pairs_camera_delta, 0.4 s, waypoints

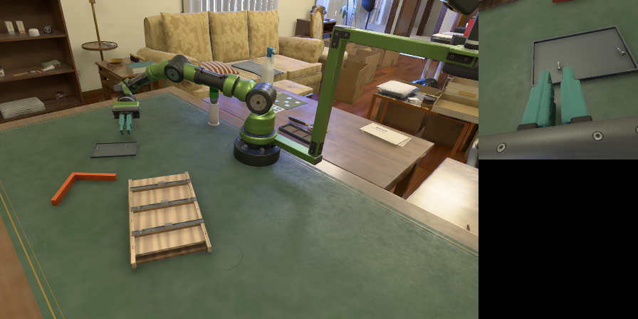R -425 -110 1130, 15 85 -51, -98 6 -19, 13. Camera 1331, 5 -85 -53

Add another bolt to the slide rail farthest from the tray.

position x=+8 y=+36 z=-27 rotation rx=+0.0 ry=+0.4 rz=+0.2
